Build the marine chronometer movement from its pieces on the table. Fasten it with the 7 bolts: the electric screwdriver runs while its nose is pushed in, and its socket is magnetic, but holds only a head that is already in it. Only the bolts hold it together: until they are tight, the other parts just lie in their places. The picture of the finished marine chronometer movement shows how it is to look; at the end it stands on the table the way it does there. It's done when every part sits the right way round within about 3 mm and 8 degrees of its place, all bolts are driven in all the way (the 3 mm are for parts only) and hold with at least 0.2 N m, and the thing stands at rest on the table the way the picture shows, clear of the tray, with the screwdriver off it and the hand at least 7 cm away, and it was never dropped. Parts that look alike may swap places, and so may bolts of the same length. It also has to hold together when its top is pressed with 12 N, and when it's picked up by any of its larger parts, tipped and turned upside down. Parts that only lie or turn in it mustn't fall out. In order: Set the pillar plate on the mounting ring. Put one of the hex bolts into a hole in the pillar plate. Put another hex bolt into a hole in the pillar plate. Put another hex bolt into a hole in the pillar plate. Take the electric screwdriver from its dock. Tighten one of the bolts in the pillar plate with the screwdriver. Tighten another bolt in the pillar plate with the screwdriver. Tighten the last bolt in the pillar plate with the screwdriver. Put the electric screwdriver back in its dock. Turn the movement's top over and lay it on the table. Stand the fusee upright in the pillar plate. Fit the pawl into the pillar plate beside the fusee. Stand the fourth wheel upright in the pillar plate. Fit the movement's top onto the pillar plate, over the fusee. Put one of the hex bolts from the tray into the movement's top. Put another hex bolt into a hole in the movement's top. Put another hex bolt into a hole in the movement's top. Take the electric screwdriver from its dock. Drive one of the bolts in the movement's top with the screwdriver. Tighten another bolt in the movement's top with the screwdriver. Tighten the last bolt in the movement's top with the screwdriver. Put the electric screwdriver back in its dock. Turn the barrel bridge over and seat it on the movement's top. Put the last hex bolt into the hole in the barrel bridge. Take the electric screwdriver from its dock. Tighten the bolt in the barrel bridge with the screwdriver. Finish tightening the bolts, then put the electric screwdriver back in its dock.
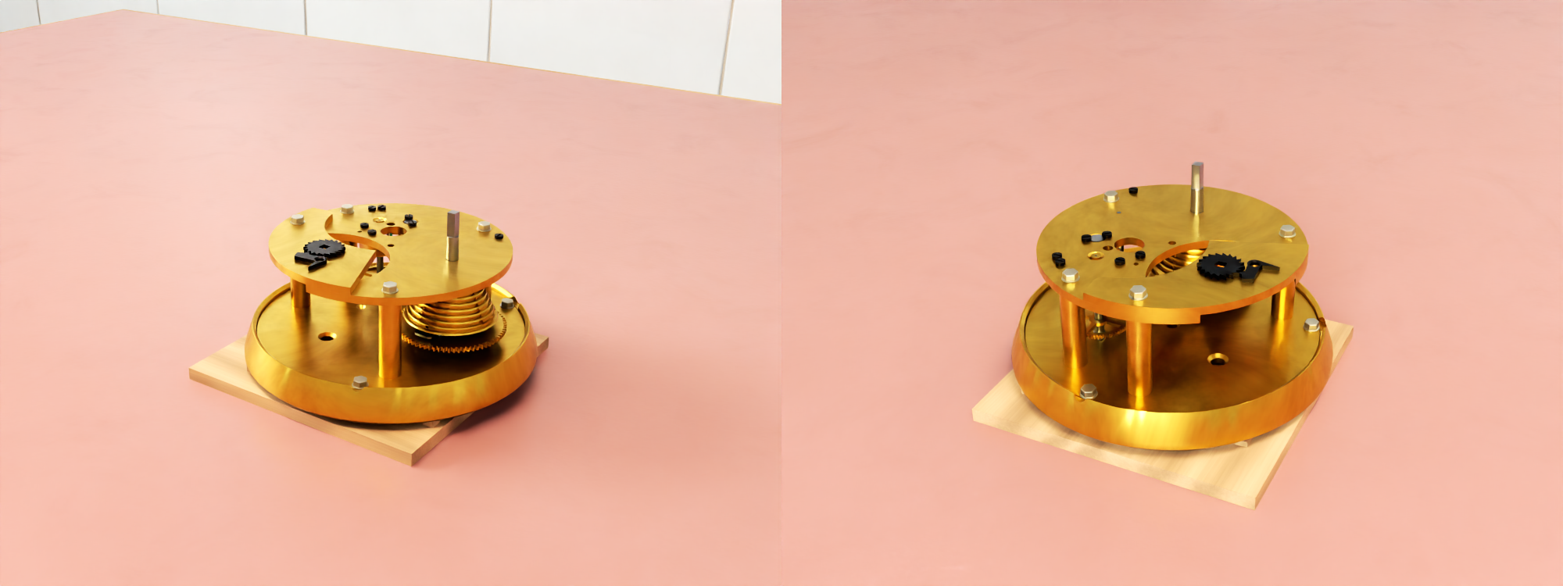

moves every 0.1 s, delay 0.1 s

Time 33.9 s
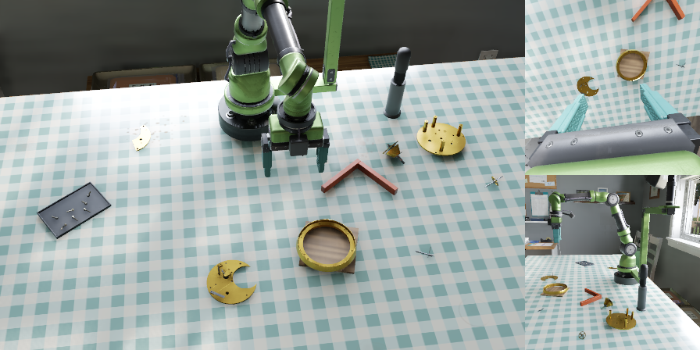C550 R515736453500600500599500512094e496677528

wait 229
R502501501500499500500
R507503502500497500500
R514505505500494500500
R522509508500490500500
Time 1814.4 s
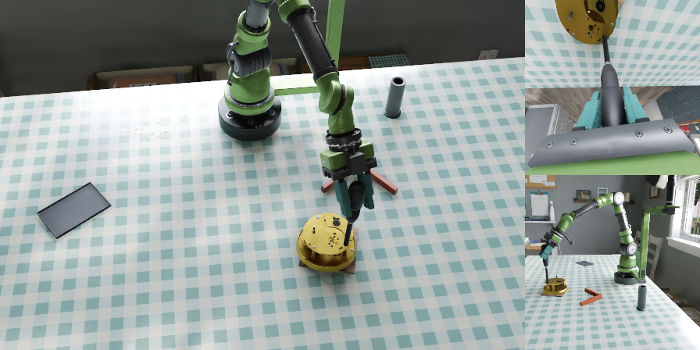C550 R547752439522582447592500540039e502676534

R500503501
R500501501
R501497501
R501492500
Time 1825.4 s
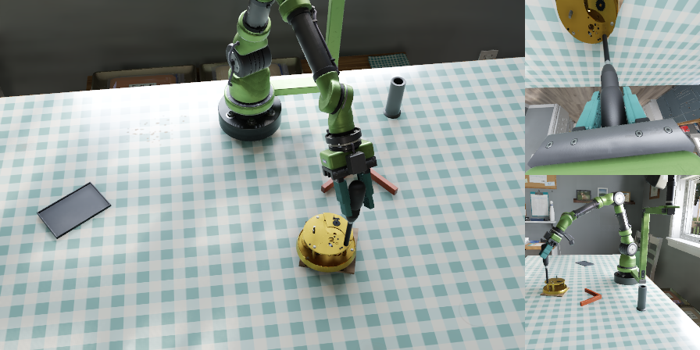C550 R547751439523582447592500539039e502676535

R503489510
R505494514
R507500517
R505504514
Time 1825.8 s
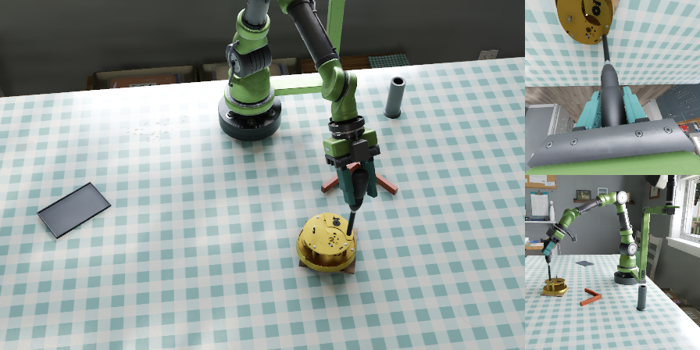C550 R549747444523582447592500539039e501675538

R502506508
R501506503
R501505501
R500503500
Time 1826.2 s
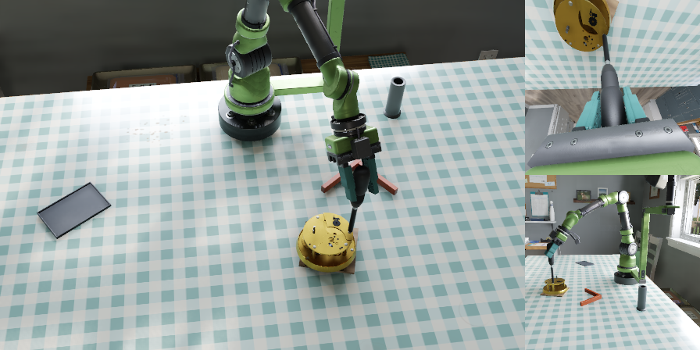C550 R550750447523582447592500539039e501674540

R500503500
R500504500
R500505500
R499506500
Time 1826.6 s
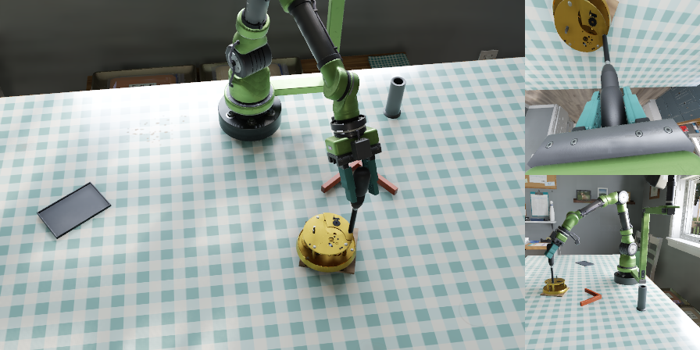C550 R550750447523582447592500539039e501674540

R499506500
R498506500
R498507501
hold
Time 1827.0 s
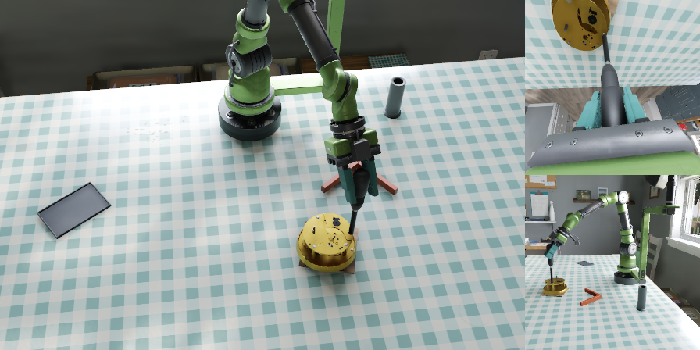C550 R549751446523581446592500540039e501674540

hold
hold
hold
hold
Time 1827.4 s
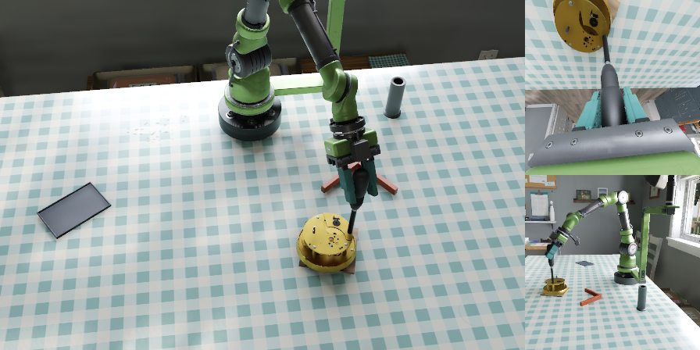C550 R549751447523581447592500540039e501674540

hold
hold
hold
hold
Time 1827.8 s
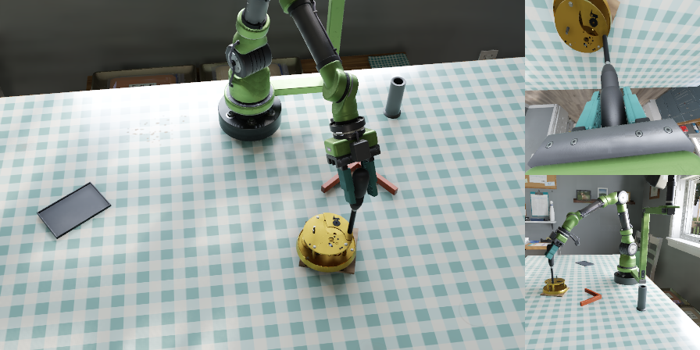C550 R549751446523582447592500540039e501674540

hold
hold
hold
hold
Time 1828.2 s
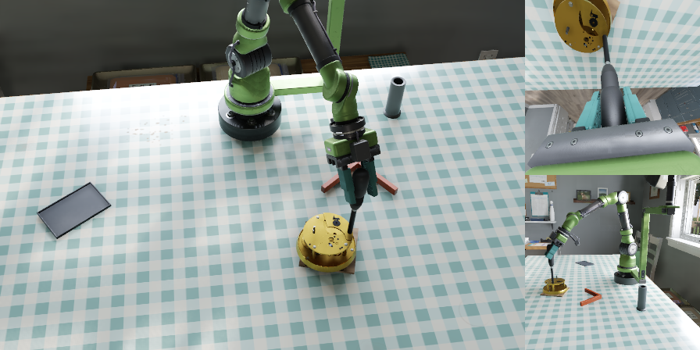C550 R549751446523582447592500540039e501674540

hold
hold
hold
hold
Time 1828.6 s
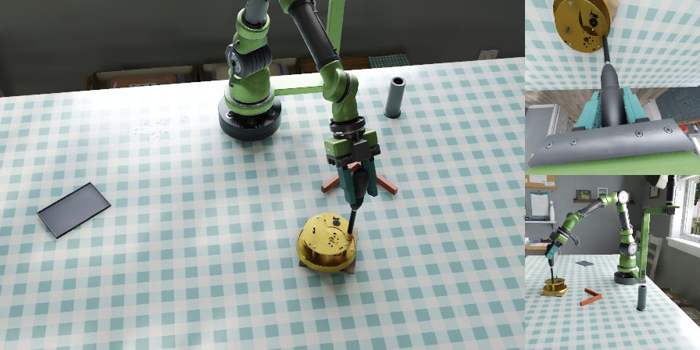C550 R549751446523582447592500540039e501674540

hold
hold
hold
hold
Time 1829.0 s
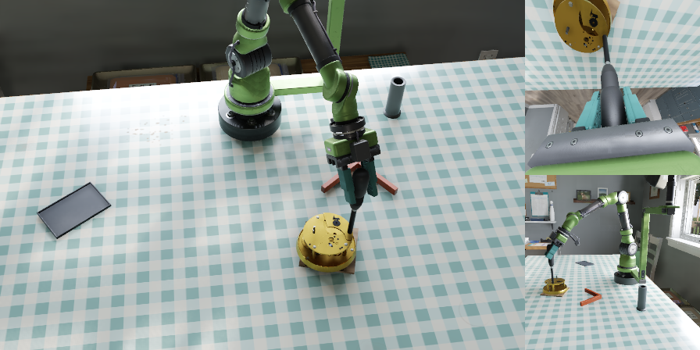C550 R549751446523582447592500540039e501674540

hold
hold
hold
hold
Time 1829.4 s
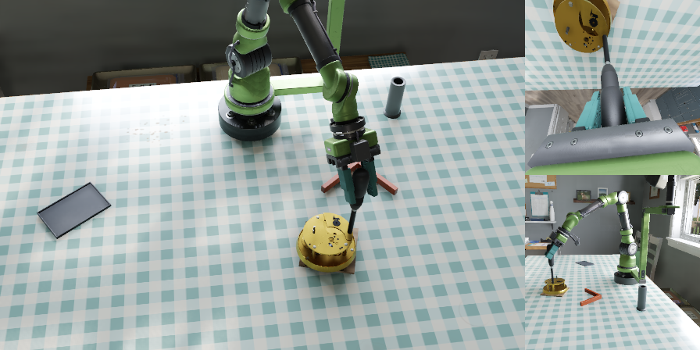C550 R549751446523582447592500540039e501674540

hold
hold
hold
hold
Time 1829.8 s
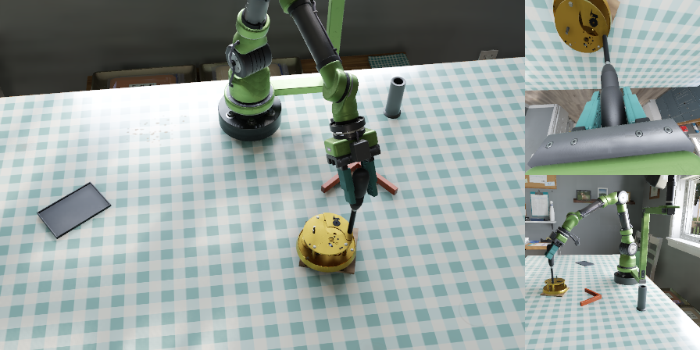C550 R549751446523582447592500540039e501674540

hold
hold
hold
hold
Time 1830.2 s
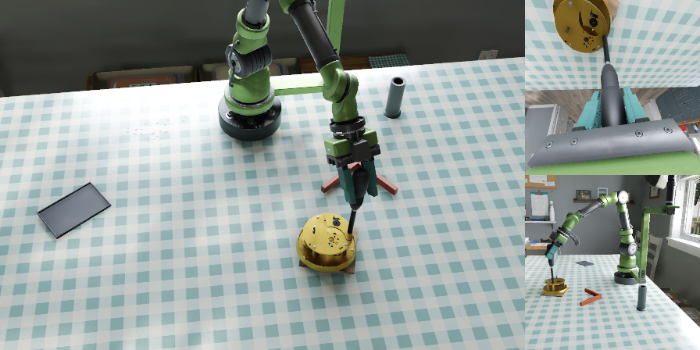C550 R549751446523582447592500540039e501674540

R500502501
R500499501
R500495500
R500491499
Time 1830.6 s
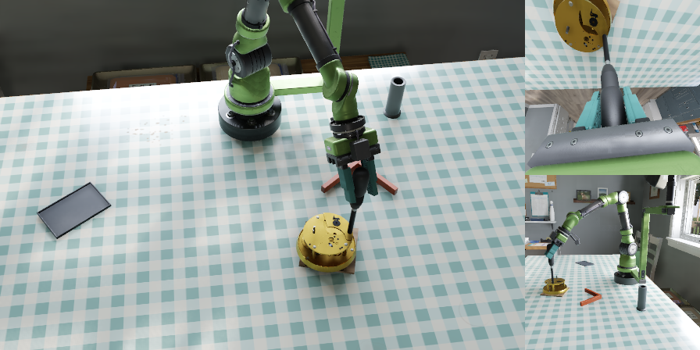C550 R549751447523581447592500539039e501674540

R498488494
R496491487
R495497484
R495502485
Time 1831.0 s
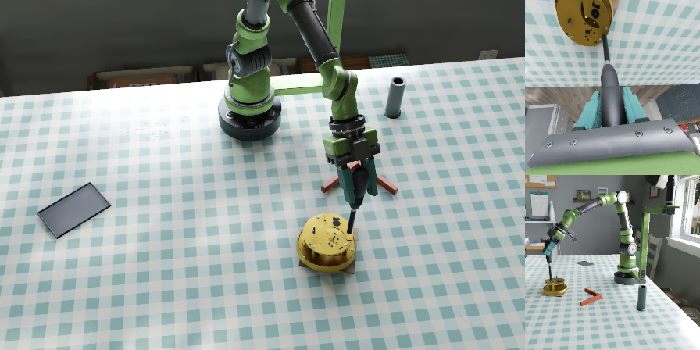C550 R548747442523582447592500539039e501675538

R496505489
R498508495
R500507499
R500505500
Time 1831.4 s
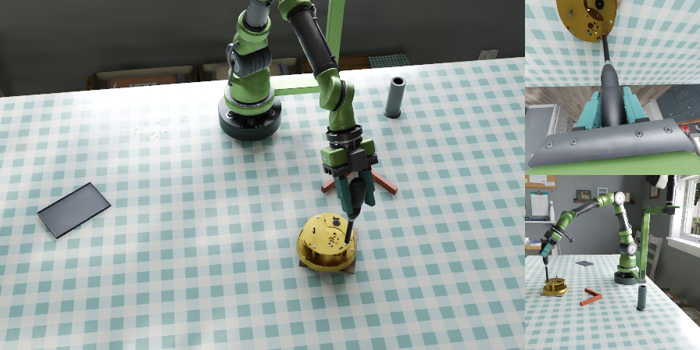C550 R547750439523582447592500539039e502676535

R499503500
R499503500
R499504500
R500505500
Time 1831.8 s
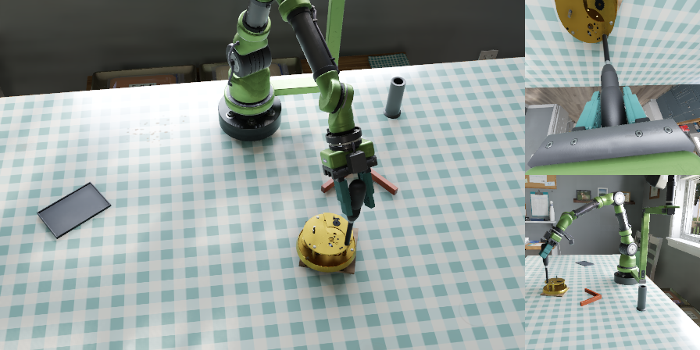C550 R547751439523582447592500539039e502676535

R500506500
R500506500
R499506500
R499507501
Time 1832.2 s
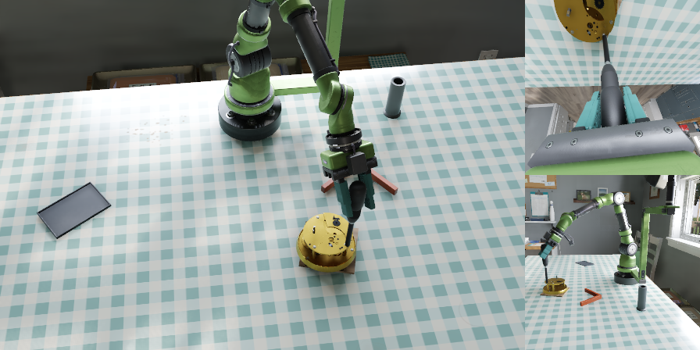C550 R547752438523581446592500539039e502676535

hold
hold
hold
hold
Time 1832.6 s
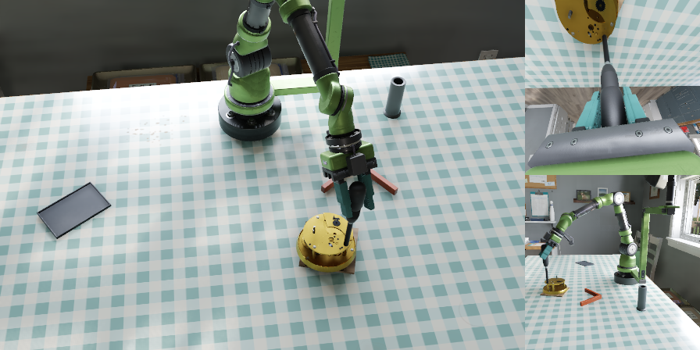C550 R547752439523582447591500541039e503676534

hold
hold
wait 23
R500503500
R500501501
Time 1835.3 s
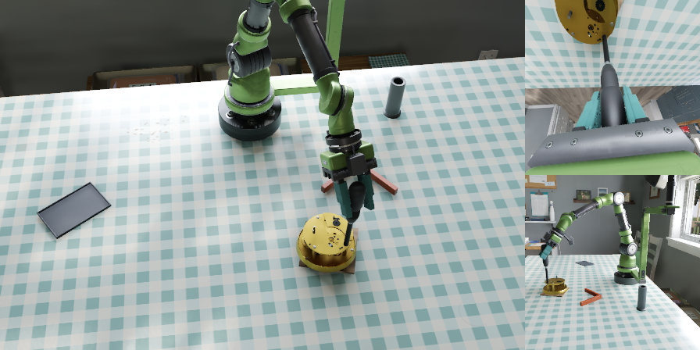C550 R547752439523582447592500540039e503676534

R500498501
R500493500
R501488502
R503485506
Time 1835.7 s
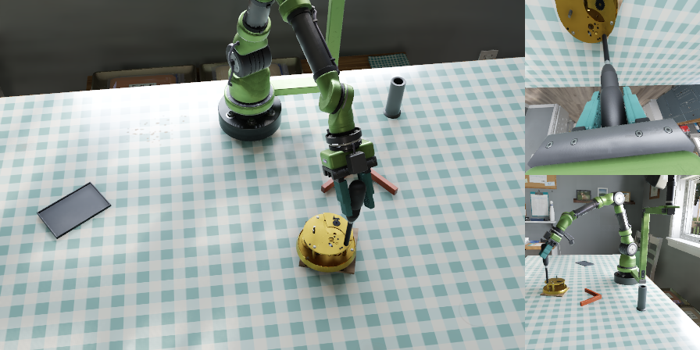C550 R547749439523582447592500539039e502676535

R504490511
R505496515
R505501516
R504504511
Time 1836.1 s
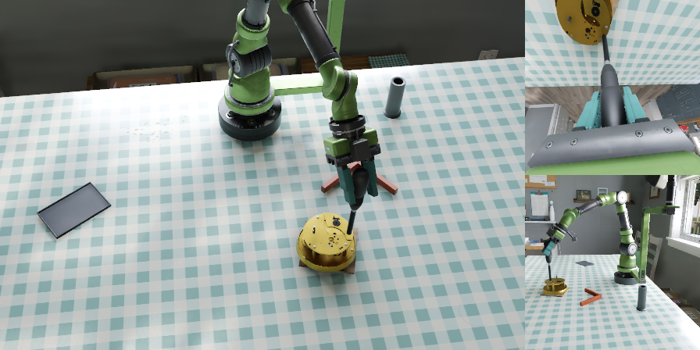C550 R549747444523582447592500539039e501675539

R502506506
R501506502
R500505501
R500503500
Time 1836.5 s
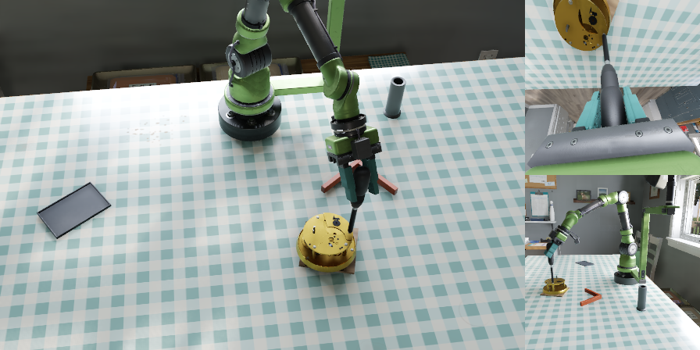C550 R550750446523582447592500539039e501674540

R500503500
R500503500
R500504500
R500505500
R500506500
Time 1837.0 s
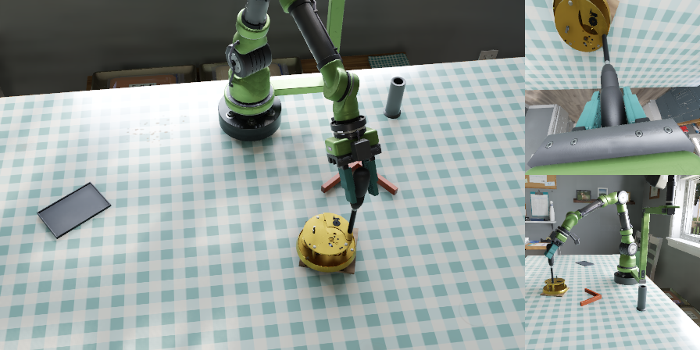C550 R550751446523582447592500539039e501674540

hold
hold
hold
R499504500
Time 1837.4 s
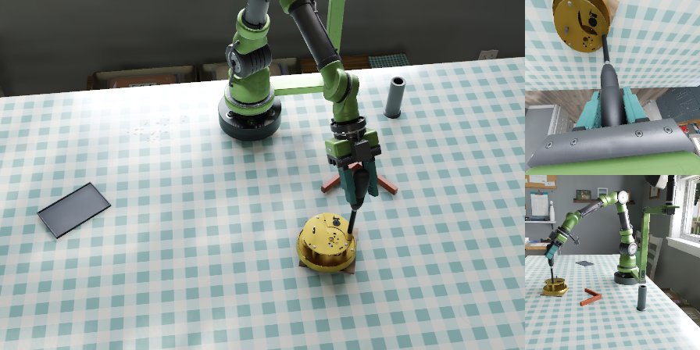C550 R550751446523582447592500539039e501674539

R499504500
hold
hold
hold
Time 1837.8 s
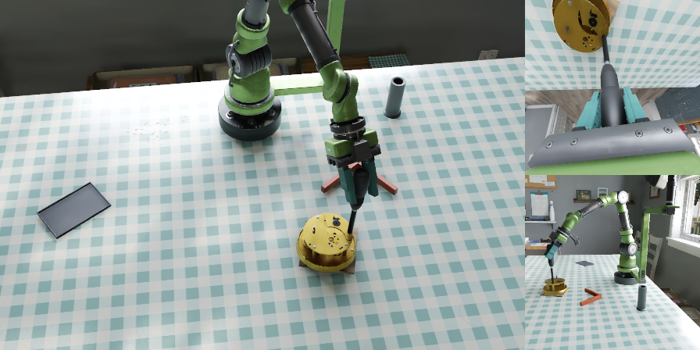C550 R550751446523582447592500540039e501674539

hold
hold
hold
hold
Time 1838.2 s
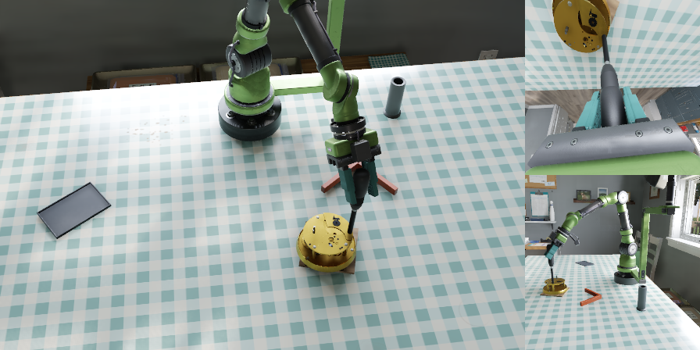C550 R550751446523582447592500540039e501674539

hold
hold
hold
hold
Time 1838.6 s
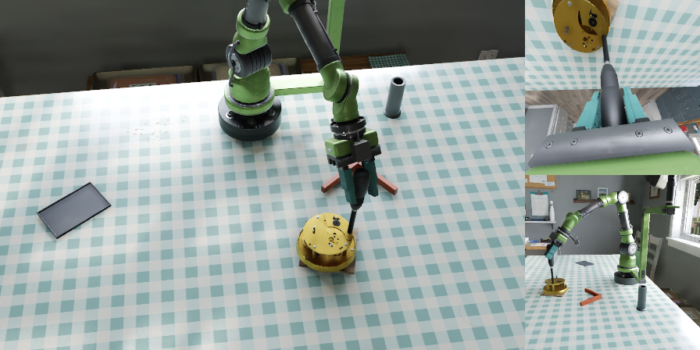C550 R550751446523582447592500540039e501674539

hold
hold
hold
hold
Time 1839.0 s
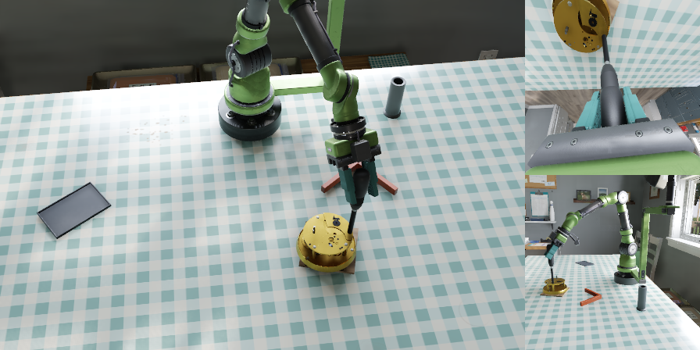C550 R550751446523582447592500540039e501674539

hold
hold
hold
hold
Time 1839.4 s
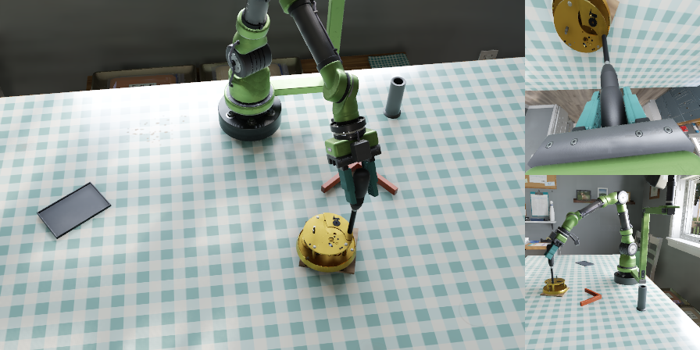C550 R550751446523582447592500540039e501674539

hold
hold
hold
hold
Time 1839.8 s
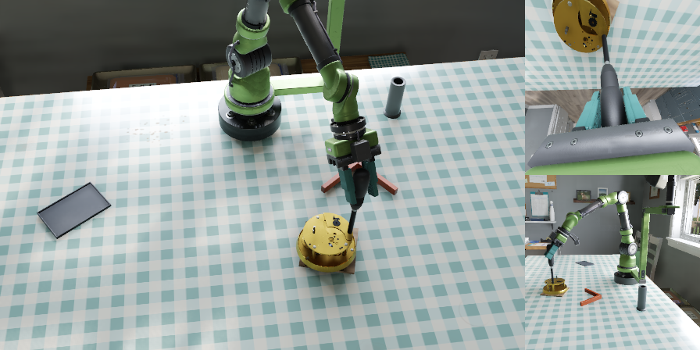C550 R550751446523582447592500540039e501674539

hold
hold
hold
hold
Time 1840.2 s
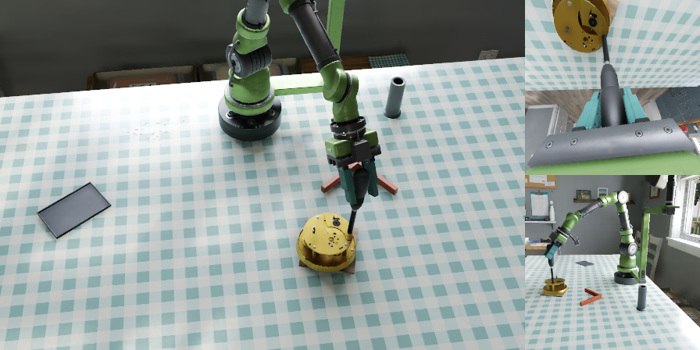C550 R550751446523582447592500540039e501674539

hold
hold
R500503500
R500500500
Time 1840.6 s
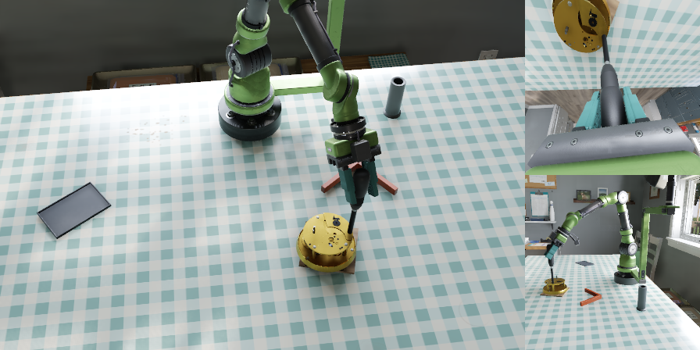C550 R550751446523582447592500540039e501674539

R500496500
R500492500
R499488496
R497488490
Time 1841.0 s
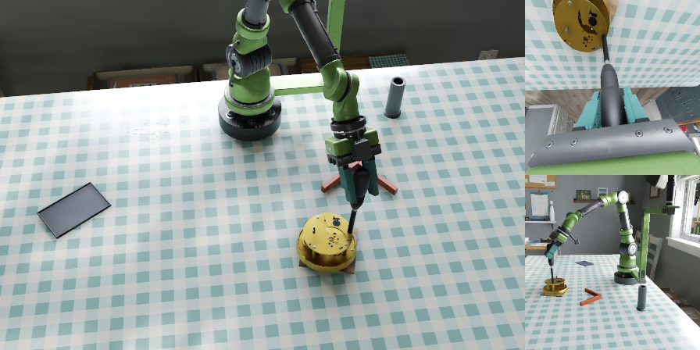C550 R550750446523582447592500539039e501674540

R495494485
R494500484
R495504487
R498507493
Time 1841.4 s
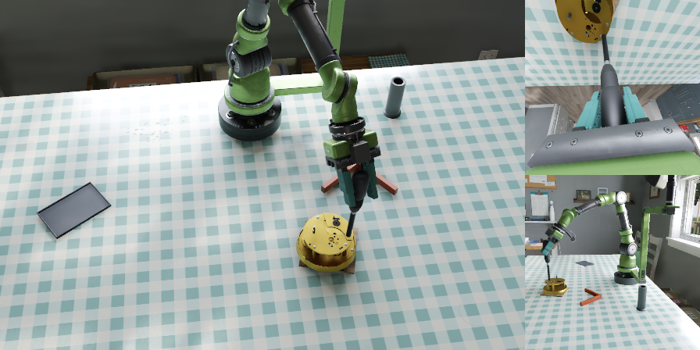C550 R548747441523582447592500539039e501675537

R500508498
R500507500
R500504500
R500503500
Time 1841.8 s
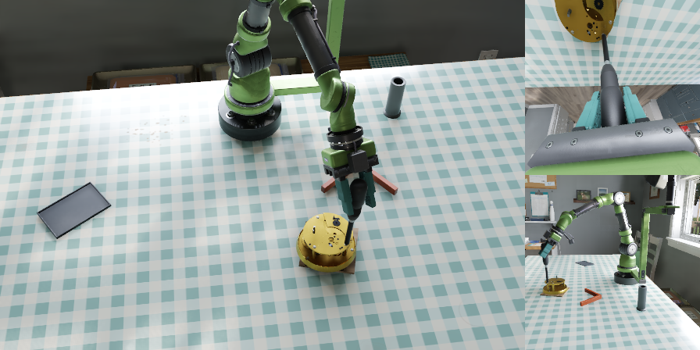C550 R547751439523582447592500539039e502676535

R500503500
R500504501
R500506501
R500506501
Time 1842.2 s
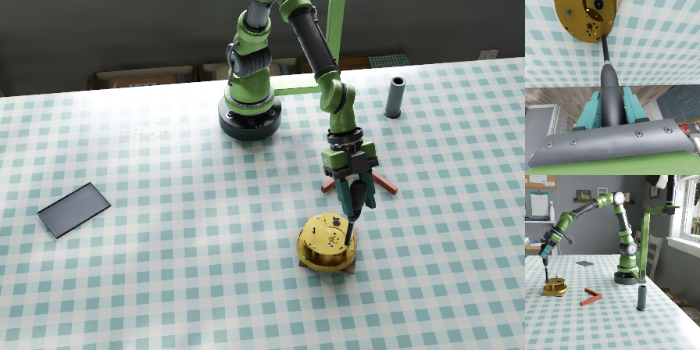C550 R547751439523582447592500539039e503676535

R500506501
R499507501
hold
R501505501
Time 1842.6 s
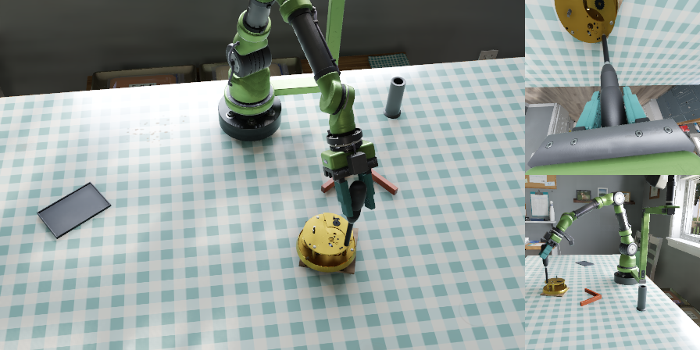C550 R547752439522582447592501539039e503676534

hold
hold
hold
hold
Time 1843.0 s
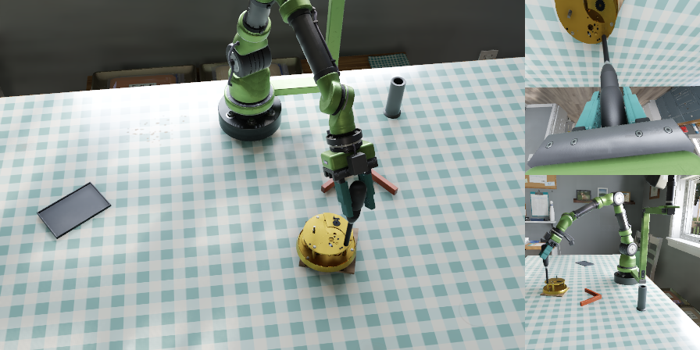C550 R547752439523582447592500540039e503676534

hold
hold
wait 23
R500503501
R500500501
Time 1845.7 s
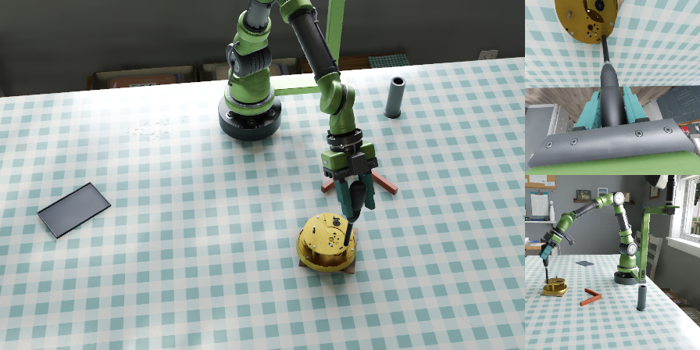C550 R547752439522582447592501540039e503676534

R499496500
R500491500
R501486502
R502487507
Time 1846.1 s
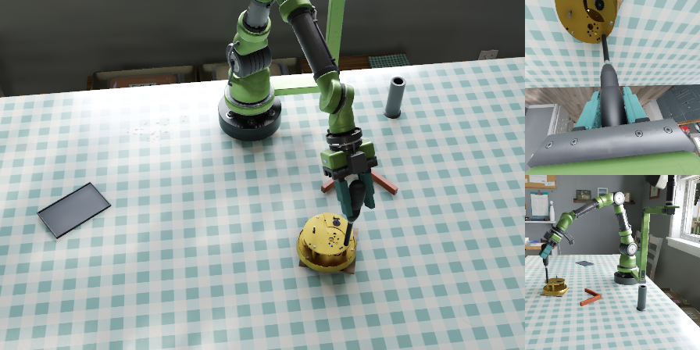C550 R547750439523582447592500539039e502676535

R504493512
R506499517
R505503515
R503506509
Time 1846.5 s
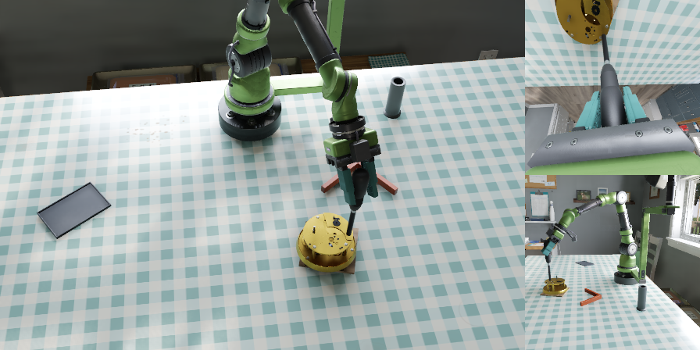C550 R549747445523582447592500539039e501674540

R502507504
R501505502
R500504501
R500503500
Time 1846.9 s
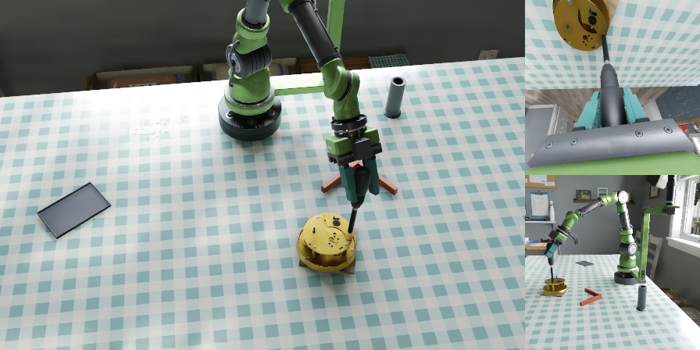C550 R550750446523582447592500539039e501674540

R500503500
R500504500
R500505500
R500504500
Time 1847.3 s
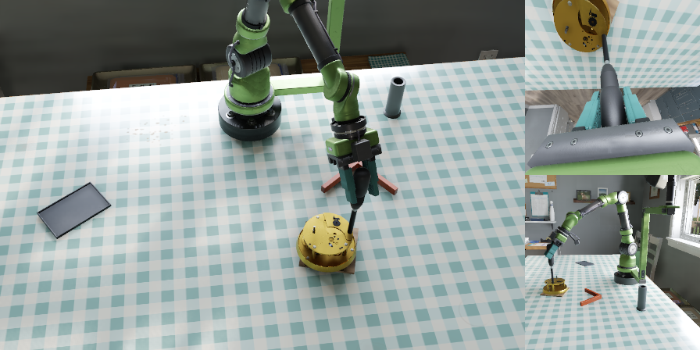C550 R550751446523582447592500539039e501674539

R500505500
R500505500
hold
hold
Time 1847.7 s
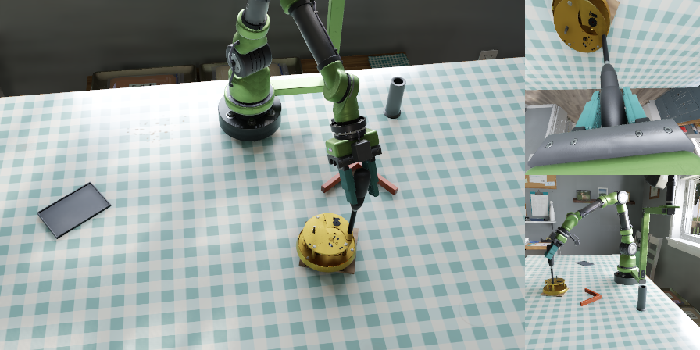C550 R550751446523582447591500541039e501674539

hold
hold
hold
hold
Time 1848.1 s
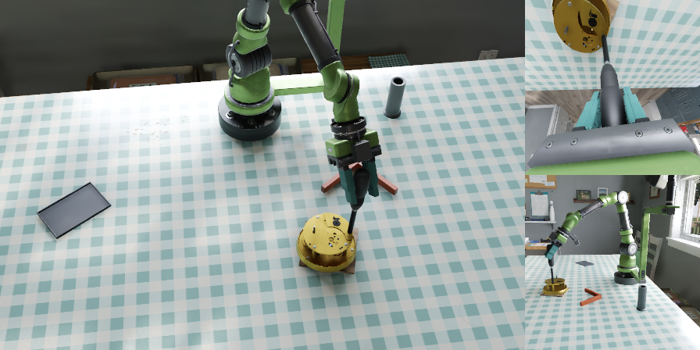C550 R550751446523582447592500540039e501674539

hold
hold
hold
hold
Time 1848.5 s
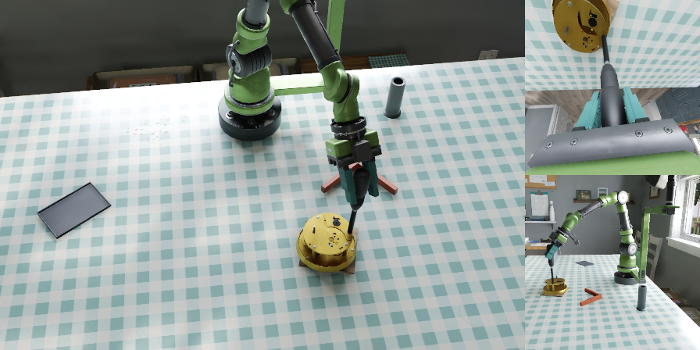C550 R550751446523582447592500540039e501674539

hold
hold
hold
hold
